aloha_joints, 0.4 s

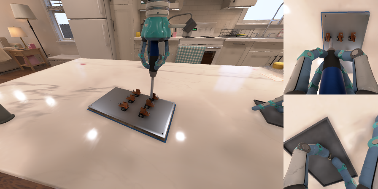R joints 29 60 -27 79 66 -87 -159, 459 -501 3, 0 0 -100, -99 17 0, 13, tips 0 -14 111, 96 0 109, 0 13 111, -94 0 110. L joints 91 18 -74 69 -90 89 -88, 492 -7 166, -1 -1 -100, -91 -40 1, 23, tips 0 20 121, 17 0 121, 0 -17 121, -20 0 122. Torso joints 412. Base. Camera 166 7 263, 83 7 -56, 8 -100 0
[1.592, 0.321, -1.287, 1.210, -1.562, 1.551, -1.529, 0.19, 0.000, 0.020, 0.121, 0.017, 0.000, 0.121, 0.000, -0.017, 0.121, -0.020, 0.000, 0.122, 0.514, 1.051, -0.468, 1.384, 1.144, -1.523, -2.770, 0.10, 0.000, -0.014, 0.111, 0.096, 0.000, 0.109, 0.000, 0.013, 0.111, -0.094, 0.000, 0.110, 0.412, 0.000, 0.000, 0.000]

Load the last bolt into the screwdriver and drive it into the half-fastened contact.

[1.590, 0.322, -1.288, 1.210, -1.563, 1.550, -1.530, 0.07, 0.000, -0.006, 0.104, -0.022, -0.003, 0.086, 0.002, 0.022, 0.086, 0.018, -0.003, 0.091, 0.512, 1.048, -0.470, 1.380, 1.142, -1.518, -2.772, 0.11, 0.000, -0.014, 0.111, 0.096, 0.000, 0.108, 0.000, 0.014, 0.111, -0.096, 0.000, 0.108, 0.413, 0.000, 0.000, 0.000]
